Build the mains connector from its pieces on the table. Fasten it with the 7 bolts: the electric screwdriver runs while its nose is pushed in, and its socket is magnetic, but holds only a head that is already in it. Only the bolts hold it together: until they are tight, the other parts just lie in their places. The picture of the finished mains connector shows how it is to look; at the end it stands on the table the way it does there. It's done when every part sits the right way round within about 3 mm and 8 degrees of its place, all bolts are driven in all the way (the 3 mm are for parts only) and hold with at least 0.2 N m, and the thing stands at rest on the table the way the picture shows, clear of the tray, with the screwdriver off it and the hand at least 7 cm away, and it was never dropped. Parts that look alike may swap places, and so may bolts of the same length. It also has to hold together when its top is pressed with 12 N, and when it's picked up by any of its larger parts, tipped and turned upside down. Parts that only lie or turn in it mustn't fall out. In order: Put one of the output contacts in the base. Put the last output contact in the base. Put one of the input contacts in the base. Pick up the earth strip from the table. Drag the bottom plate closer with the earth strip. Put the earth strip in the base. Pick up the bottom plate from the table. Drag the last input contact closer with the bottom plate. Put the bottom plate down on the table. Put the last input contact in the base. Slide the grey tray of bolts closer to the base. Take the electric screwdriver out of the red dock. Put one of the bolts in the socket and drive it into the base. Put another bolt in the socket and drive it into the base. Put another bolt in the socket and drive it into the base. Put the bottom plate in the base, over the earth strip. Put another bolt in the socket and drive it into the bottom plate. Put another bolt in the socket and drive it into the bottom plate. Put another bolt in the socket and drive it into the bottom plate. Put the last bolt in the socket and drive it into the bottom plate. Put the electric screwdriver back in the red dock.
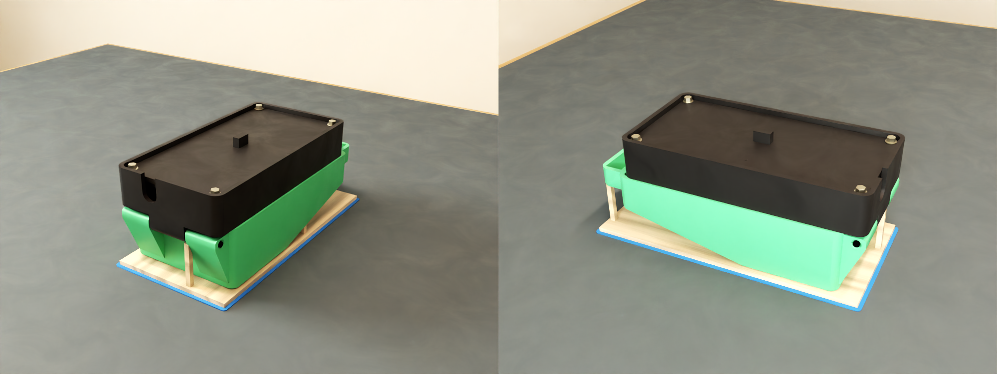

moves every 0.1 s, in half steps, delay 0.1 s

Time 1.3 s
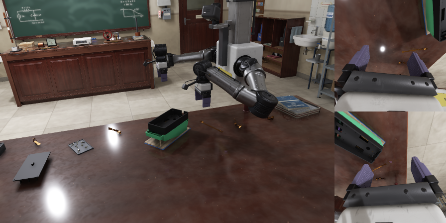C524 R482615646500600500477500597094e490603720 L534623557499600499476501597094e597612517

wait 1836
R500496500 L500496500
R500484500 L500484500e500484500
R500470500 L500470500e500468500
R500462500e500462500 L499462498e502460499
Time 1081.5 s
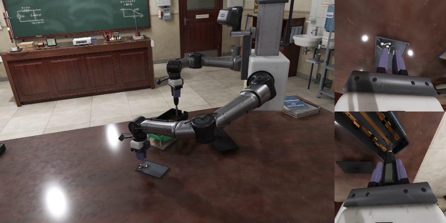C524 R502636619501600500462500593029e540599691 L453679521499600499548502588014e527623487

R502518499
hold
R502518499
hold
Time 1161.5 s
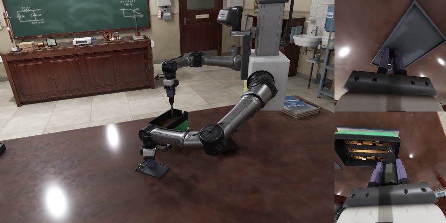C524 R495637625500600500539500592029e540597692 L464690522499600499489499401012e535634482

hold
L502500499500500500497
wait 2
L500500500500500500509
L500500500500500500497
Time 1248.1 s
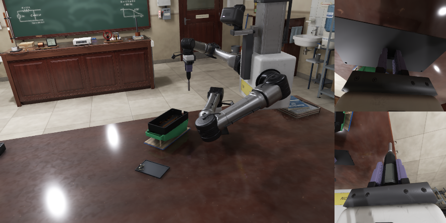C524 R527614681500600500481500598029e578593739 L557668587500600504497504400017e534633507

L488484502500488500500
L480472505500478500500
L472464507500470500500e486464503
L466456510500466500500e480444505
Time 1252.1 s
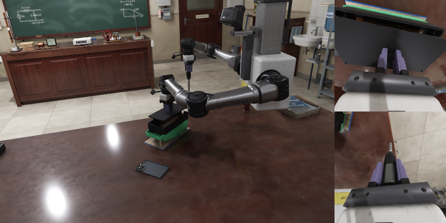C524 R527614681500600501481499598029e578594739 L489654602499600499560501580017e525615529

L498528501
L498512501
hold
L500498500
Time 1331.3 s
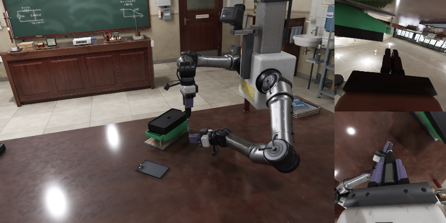C524 R515621543500600500481500598029e523583623 L516667543413523544455501411005e594637452

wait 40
L498498501501502502509
L496496500498500501500
L495492498
R500498500 L493488499498500501500
L495486498498500501500
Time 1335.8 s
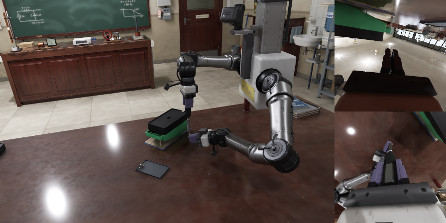C524 R515621543500600500481500598029e523583623 L516666543413523544455500411005e593637452

L497490499
L499494498
L500494500
L500490500
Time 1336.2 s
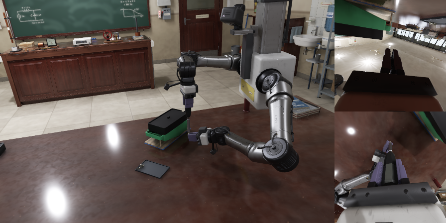C524 R515620543500600500481500598029e523583623 L515664542413523543455500411005e593636452

L498486501
L497482499
L499484498
L500486500
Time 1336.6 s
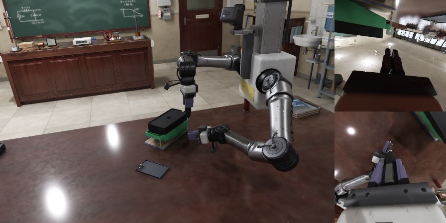C524 R515620542500600500481500598029e523582623 L515662542413524543455500411005e592634451

L500488500
L500490500499500503509
hold
L501496502
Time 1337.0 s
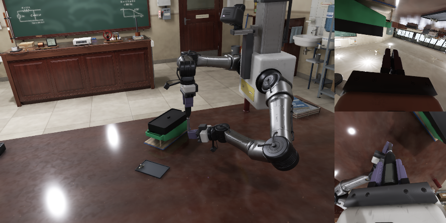C524 R515620542500600500481500598029e523582623 L515660542413524543455499411005e592634451

L498496501
L498496501505502504500
L497496499510502513500
L498496501511500519500
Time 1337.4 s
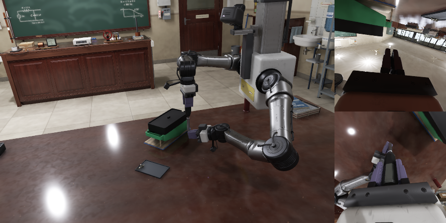C524 R515619543500600500481500598029e523582623 L515660542413522544455500411005e593635451

L498494501513498523500
L497494504513500523500
L497496502514500522500e516528512
L498496501512500518500
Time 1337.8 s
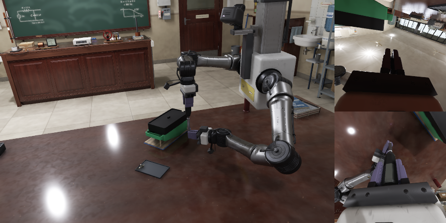C524 R515620543500600500481500598029e523582623 L515660543411507545455500411005e596640453

hold
R500506500500500500500
L498496501
L497496502
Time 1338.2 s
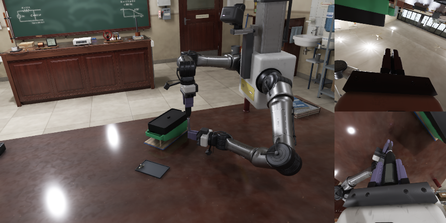C524 R515620543501600500481500598029e523582623 L514660543411498545454502411005e598643454

L497498499
L499500498
L499504498
L500504500
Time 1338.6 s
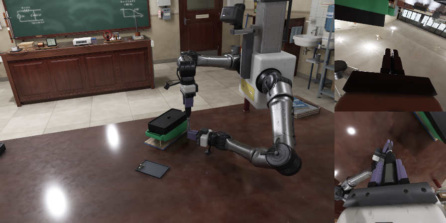C524 R515620542500600500481500598029e523582623 L514660543411498546454502411005e598643454

hold
hold
L500500500
hold
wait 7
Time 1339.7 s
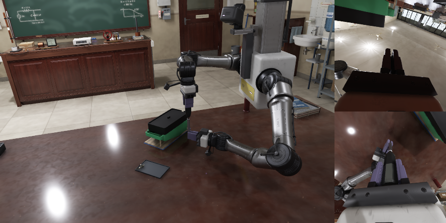C524 R515620542500600500481500598029e523582623 L514661543411497545454502411005e598644455

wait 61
L500500500500498500514
L500500500500498500511
L498500501501500502500
hold
hold
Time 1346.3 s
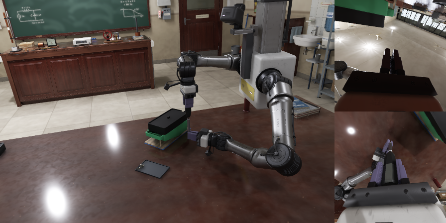C524 R515620543500600500481500598029e523582623 L514661543411497545455501411011e598644455

hold
L503500498500500500503
R498494501 L512500493
R498488501 L523500487499500498507
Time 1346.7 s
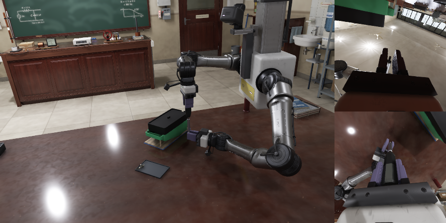C524 R515621543500600500481500598029e523582623 L515661543411497545455501411016e599643454

R500480500 L529502479500498496500
R500476500 L526504476502494492500
R497474499 L503506480506488483500
R495474503 L478506485508482477500
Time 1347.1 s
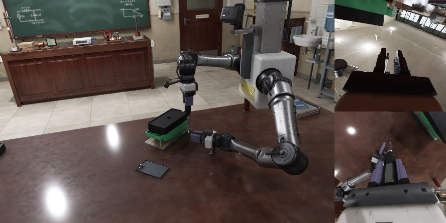C524 R515617543500600500481500598029e523581623 L520661539410499543457503410023e602640452

R485478511 L462506489508480473500
R475486521 L456508490508480470497
R467494527 L453510490508478470496
R464498529 L456510490508478470509
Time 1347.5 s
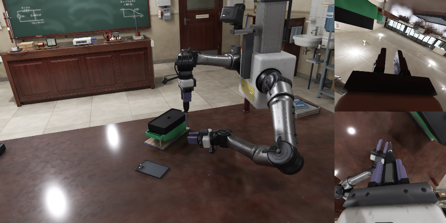C524 R511613546500600500481500598029e523579626 L512663536406517529474518405023e595640454

R461498533 L456508490510478469500
R460498534 L456508490510478469500
R459498532 L456508490508478470500
R459498532 L457508492508480470497
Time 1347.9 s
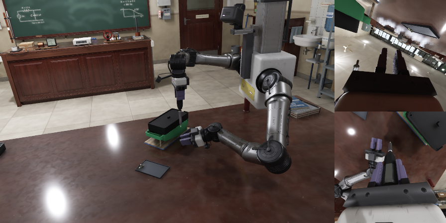C524 R504613552500600500481500598029e521580630 L503664534408534517492527404022e588641456

R460498534e497496523 L457508489508480470500
R460500534 L457508489510478469500
R461498533 L457506492510478469496
R460498534 L457506492508478470509
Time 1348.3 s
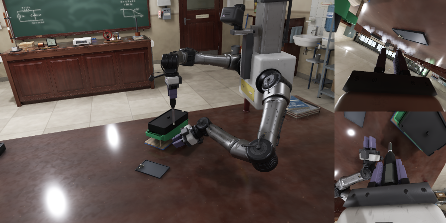C524 R495613559500600500481500598029e520580635 L494666532415553507513533407022e578641461

R461498533 L458508491508478470500
R461500533 L458508491508478470497e452488529
R461500533 L459508493508480470500
R460500534 L459508493508480470500
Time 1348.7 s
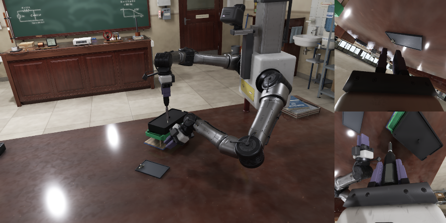C524 R486613567501600500481500598029e519581640 L484668530431572497538534414021e565639468

R460500534 L459508493510478469500
R460498534 L459504493508478470497
R460498531 L459506493508478470500
R460498531 L459506493508480470500
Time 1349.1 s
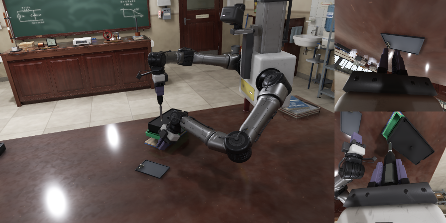C524 R477613574501600500481500598029e519581643 L475670528449586493558528424013e556638476

R461500533 L460506495508480470500
R462500535 L460504495508478470500
R461502533 L460506495508478470500
R462506530 L460504495509478472500
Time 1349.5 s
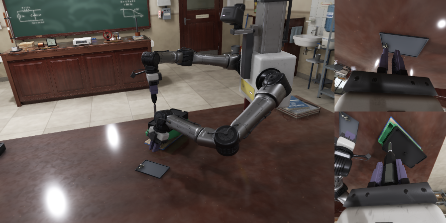C524 R470614580500600500481500598029e519582644 L467671527469595493573519434013e548636483

R467516527 L460506495509478472500
R473522522 L463508495508480473500
R483526514e497508504 L470516496506484478500
R491524508 L477526497505488484500
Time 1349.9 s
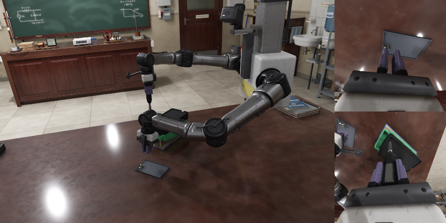C524 R463617586501600500481500598029e518584644 L459673526490599496585506448013e539632496

R497518502 L489530497501494490500
R500512500 L496526497501498497500
L499514498
R500500500
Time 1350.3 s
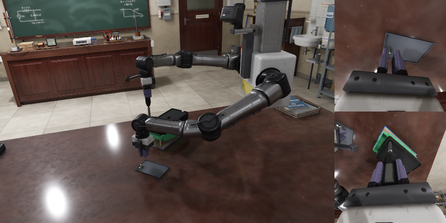C524 R462621587500600500481500598029e518586645 L456679525499600499588500453013e535631504

hold
hold
hold
hold
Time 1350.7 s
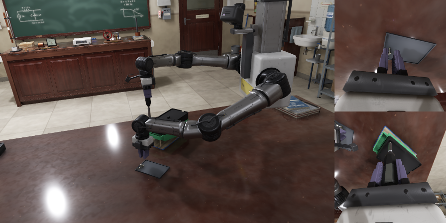C524 R462621587500600500481500598029e518586645 L456679525499600499588501453013e535631504

hold
hold
hold
hold
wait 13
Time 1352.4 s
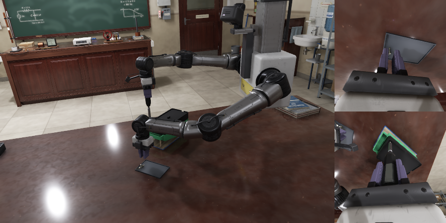C524 R462621587500600500481500598029e518586645 L456679525498600499588501453013e535631503

hold
hold
hold
hold
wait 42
